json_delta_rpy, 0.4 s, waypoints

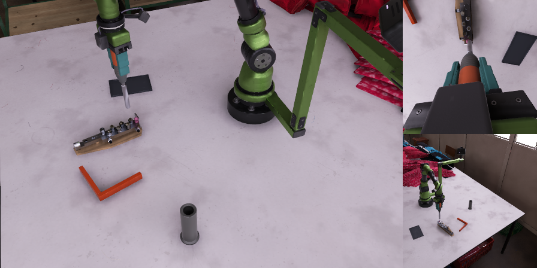R 409 -42 244, -1 -1 -100, 28 -96 0, 35. Camera 510 875 858, -25 -67 -70, -93 35 -1

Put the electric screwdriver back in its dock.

{"arm": {"position": {"x": -9.4, "y": 139.1, "z": 44.7}, "rotation": {"roll": 0.4, "pitch": -0.3, "yaw": 10.9}, "grip": 0.00}}
